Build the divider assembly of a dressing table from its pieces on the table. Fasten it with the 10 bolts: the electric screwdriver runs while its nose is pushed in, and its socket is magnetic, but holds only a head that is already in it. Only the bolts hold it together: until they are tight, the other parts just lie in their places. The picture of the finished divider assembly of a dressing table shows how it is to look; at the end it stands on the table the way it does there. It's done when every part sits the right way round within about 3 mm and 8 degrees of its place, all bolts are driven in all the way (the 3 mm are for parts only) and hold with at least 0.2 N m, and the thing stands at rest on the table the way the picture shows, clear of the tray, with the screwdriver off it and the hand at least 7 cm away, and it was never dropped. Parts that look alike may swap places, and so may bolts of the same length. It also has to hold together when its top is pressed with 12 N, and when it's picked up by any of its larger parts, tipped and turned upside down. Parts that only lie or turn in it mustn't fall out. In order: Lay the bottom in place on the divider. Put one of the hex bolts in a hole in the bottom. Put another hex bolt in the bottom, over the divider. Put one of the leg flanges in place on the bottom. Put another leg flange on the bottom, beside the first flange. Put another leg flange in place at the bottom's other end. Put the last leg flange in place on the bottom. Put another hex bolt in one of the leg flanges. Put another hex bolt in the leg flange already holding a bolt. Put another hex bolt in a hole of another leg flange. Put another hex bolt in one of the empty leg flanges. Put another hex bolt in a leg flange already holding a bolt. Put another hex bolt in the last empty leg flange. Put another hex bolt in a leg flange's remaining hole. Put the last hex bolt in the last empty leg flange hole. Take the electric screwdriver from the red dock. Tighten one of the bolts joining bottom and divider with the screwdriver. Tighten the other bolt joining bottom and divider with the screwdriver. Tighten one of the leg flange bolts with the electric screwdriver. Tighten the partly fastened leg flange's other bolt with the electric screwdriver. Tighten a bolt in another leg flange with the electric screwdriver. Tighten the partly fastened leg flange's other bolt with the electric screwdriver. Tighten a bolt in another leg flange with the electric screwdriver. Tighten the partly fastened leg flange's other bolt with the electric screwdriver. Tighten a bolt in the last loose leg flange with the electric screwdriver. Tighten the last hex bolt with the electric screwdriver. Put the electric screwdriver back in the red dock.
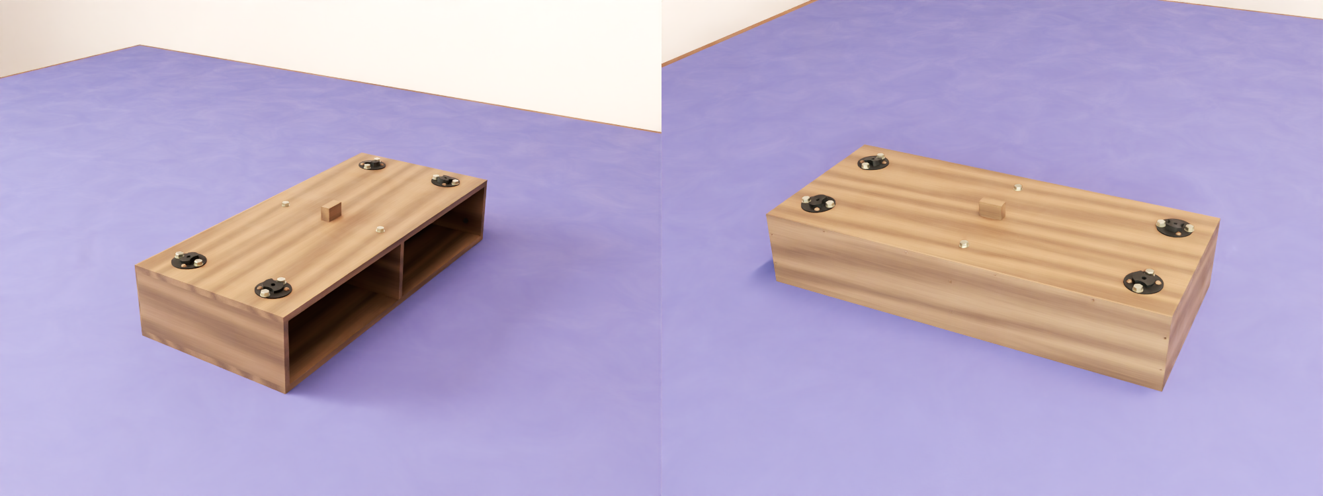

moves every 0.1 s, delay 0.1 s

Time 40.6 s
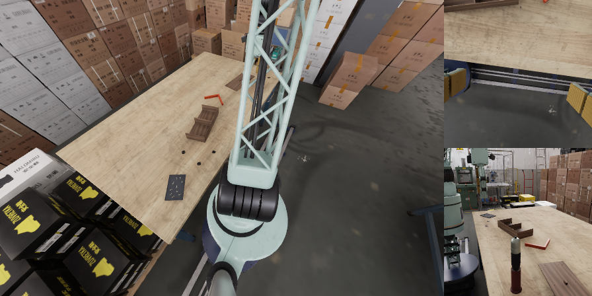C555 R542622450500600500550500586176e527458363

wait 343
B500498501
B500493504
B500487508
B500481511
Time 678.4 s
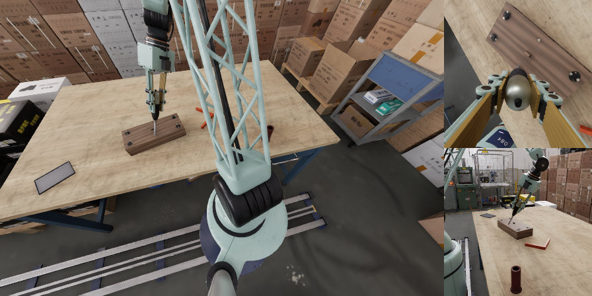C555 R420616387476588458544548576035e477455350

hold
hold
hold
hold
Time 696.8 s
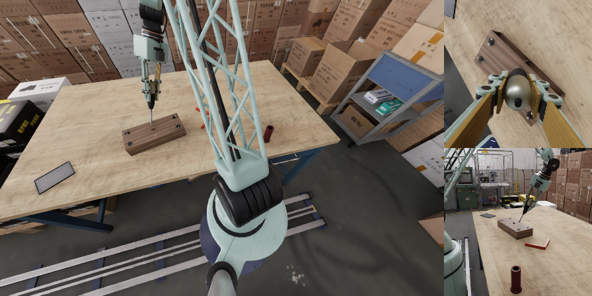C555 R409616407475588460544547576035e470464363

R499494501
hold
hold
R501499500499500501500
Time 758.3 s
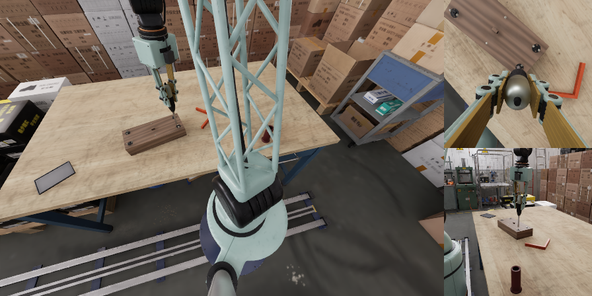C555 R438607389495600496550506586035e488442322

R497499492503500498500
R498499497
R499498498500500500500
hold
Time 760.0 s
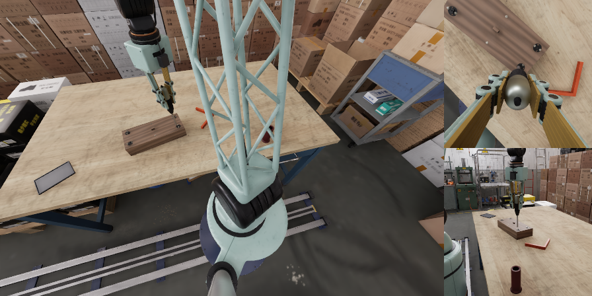C555 R437607386498600501550501587035e487441316

R508506497
R506506497
R503505498
hold
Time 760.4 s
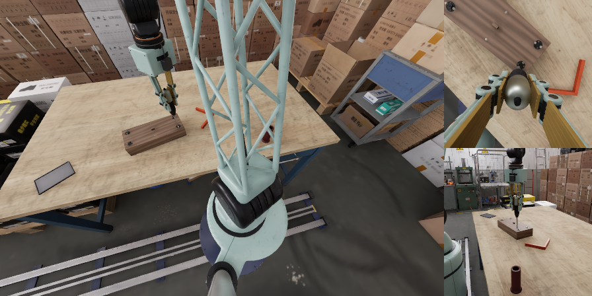C555 R439610385497600501550501587035e488441317

hold
hold
hold
hold
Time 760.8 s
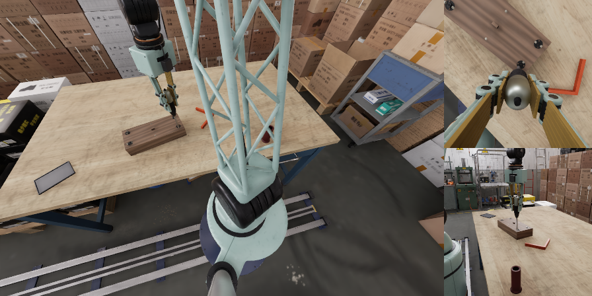C555 R439610385498600501550501587035e487441317

hold
hold
hold
hold
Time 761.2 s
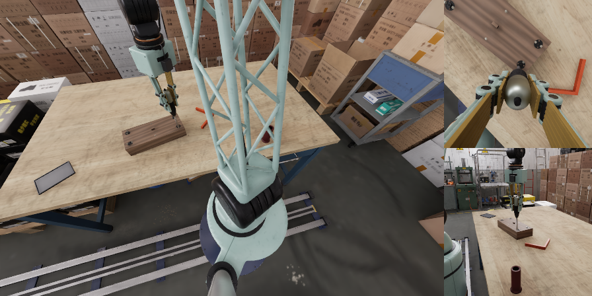C555 R439610385498600501550501587035e487441317

hold
hold
hold
hold
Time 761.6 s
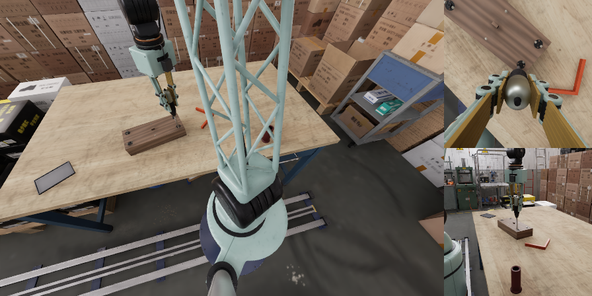C555 R439610385498600501550501587035e487441317

R501500500
R501501500
R500502500
R500502500
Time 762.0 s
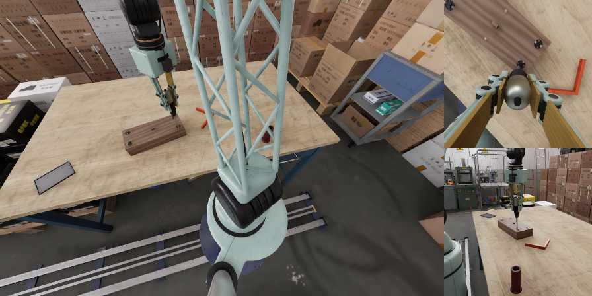C555 R439611385497600501550501587035e487441317

R500502500
R500504500
hold
R500503500
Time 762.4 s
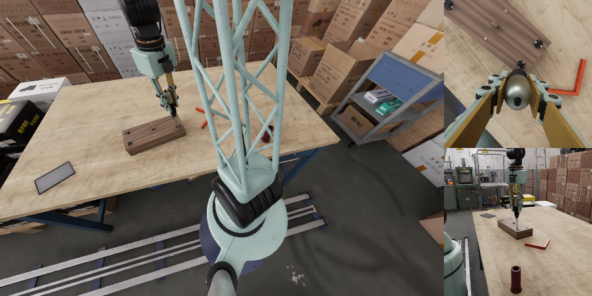C555 R439611385497600501550501587035e487441318

hold
hold
hold
hold
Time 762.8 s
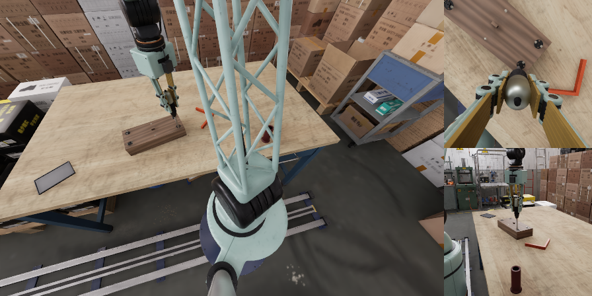C555 R439612385497600501550501587035e487441318

hold
hold
hold
R500503499
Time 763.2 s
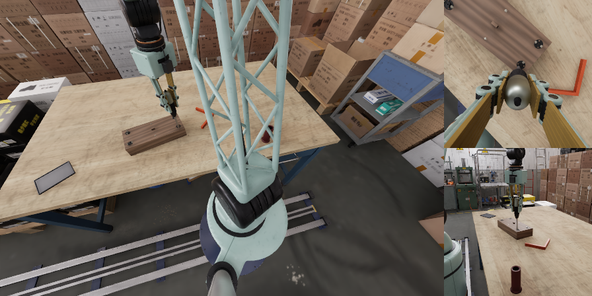C555 R439612385497600501550501587035e487441318

hold
hold
R500503500
hold
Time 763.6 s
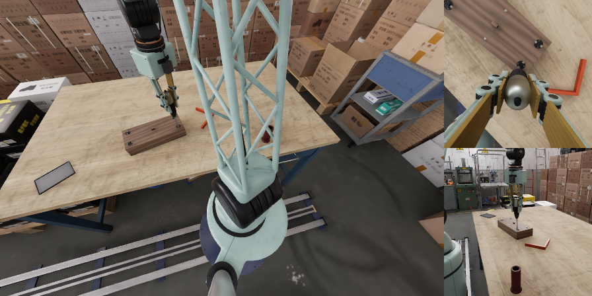C555 R439612385498600501550500587035e487441318

hold
hold
R500503500
hold
